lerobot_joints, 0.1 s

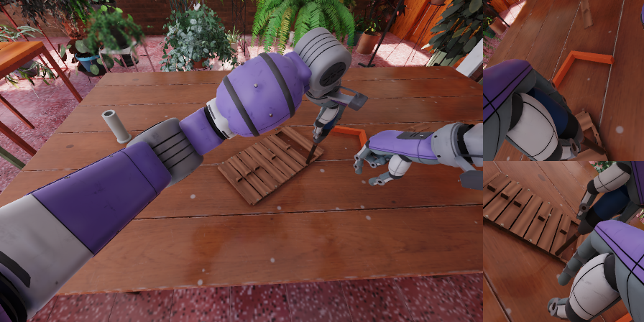R joints 71 61 -36 119 74 -70 0, 483 -197 133, 1 0 -100, 71 71 0, 9, tips 15 30 124, 15 64 125, 7 44 74, -10 40 66. L joints 95 3 -54 81 40 -84 23, 591 -100 146, -2 3 -100, -82 57 3, 27, tips 16 -27 124, 21 -69 125, 4 -69 124, -12 -66 122. Torso joints 359. Base. Head 13 50. Camera 181 17 473, 63 14 -77, 22 -97 0
{"right_j1.pos": 71.4, "right_j2.pos": 61.3, "right_j3.pos": -35.7, "right_j4.pos": 119.5, "right_j5.pos": 74.4, "right_j6.pos": -69.9, "right_j7.pos": -0.1, "right_grip.pos": 9, "right_thumb_x.pos": 15.2, "right_thumb_y.pos": 29.7, "right_thumb_z.pos": 124.1, "right_index_x.pos": 15.3, "right_index_y.pos": 63.8, "right_index_z.pos": 125.5, "right_middle_x.pos": 6.6, "right_middle_y.pos": 43.7, "right_middle_z.pos": 73.9, "right_ring_x.pos": -9.9, "right_ring_y.pos": 40.5, "right_ring_z.pos": 65.9, "left_j1.pos": 94.6, "left_j2.pos": 3.3, "left_j3.pos": -53.6, "left_j4.pos": 81.0, "left_j5.pos": 39.6, "left_j6.pos": -83.7, "left_j7.pos": 22.8, "left_grip.pos": 28, "left_thumb_x.pos": 16.1, "left_thumb_y.pos": -27.1, "left_thumb_z.pos": 123.6, "left_index_x.pos": 21.4, "left_index_y.pos": -69.4, "left_index_z.pos": 125.2, "left_middle_x.pos": 4.2, "left_middle_y.pos": -69.0, "left_middle_z.pos": 123.9, "left_ring_x.pos": -12.0, "left_ring_y.pos": -66.1, "left_ring_z.pos": 121.8, "t1.pos": 358.6, "forward.pos": 0.0, "left.pos": 0.0, "turn_left.pos": 0.0, "pan.pos": 12.9, "tilt.pos": 50.1}

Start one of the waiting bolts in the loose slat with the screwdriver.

{"right_j1.pos": 71.4, "right_j2.pos": 61.3, "right_j3.pos": -35.7, "right_j4.pos": 119.4, "right_j5.pos": 74.4, "right_j6.pos": -69.9, "right_j7.pos": -0.1, "right_grip.pos": 9, "right_thumb_x.pos": 15.4, "right_thumb_y.pos": 30.3, "right_thumb_z.pos": 124.1, "right_index_x.pos": 15.2, "right_index_y.pos": 63.1, "right_index_z.pos": 125.5, "right_middle_x.pos": 6.6, "right_middle_y.pos": 43.7, "right_middle_z.pos": 73.5, "right_ring_x.pos": -9.9, "right_ring_y.pos": 40.7, "right_ring_z.pos": 65.9, "left_j1.pos": 94.2, "left_j2.pos": 3.3, "left_j3.pos": -53.8, "left_j4.pos": 80.8, "left_j5.pos": 39.3, "left_j6.pos": -83.3, "left_j7.pos": 22.7, "left_grip.pos": 13, "left_thumb_x.pos": 18.6, "left_thumb_y.pos": -55.1, "left_thumb_z.pos": 112.7, "left_index_x.pos": 20.3, "left_index_y.pos": -52.8, "left_index_z.pos": 120.3, "left_middle_x.pos": 5.2, "left_middle_y.pos": -60.1, "left_middle_z.pos": 120.1, "left_ring_x.pos": -12.0, "left_ring_y.pos": -66.0, "left_ring_z.pos": 121.8, "t1.pos": 358.6, "forward.pos": 0.1, "left.pos": -0.2, "turn_left.pos": 0.0, "pan.pos": 12.8, "tilt.pos": 50.1}
